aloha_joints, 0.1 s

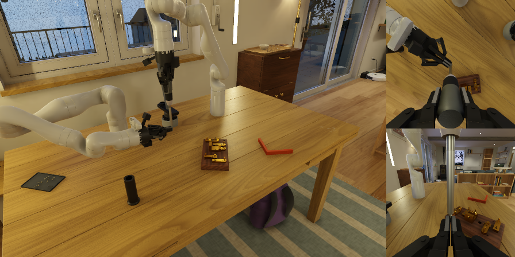R joints -75 87 -66 127 -4 38 116, 333 -191 173, -1 99 -11, 100 1 1, 1. L joints 67 38 15 41 -8 101 84, 331 -169 369, 1 1 -100, -63 78 0, 31. Camera 1186 -616 687, -73 49 -48, 57 82 -3
[1.173, 0.666, 0.258, 0.718, -0.145, 1.771, 1.460, 0.36, -1.305, 1.524, -1.152, 2.224, -0.070, 0.658, 2.021, 0.02]

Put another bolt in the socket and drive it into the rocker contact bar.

[1.170, 0.666, 0.256, 0.718, -0.150, 1.771, 1.461, 0.00, -1.305, 1.524, -1.152, 2.224, -0.070, 0.658, 2.021, 0.18]
